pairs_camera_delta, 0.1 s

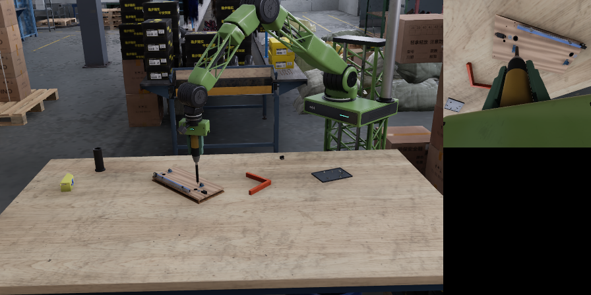R -102 24 1791, 4 92 38, -96 -8 28, 34. Base. Camera 845, -3 -93 -37

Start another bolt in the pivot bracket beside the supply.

position x=+4 y=+8 z=-3 grip=-10
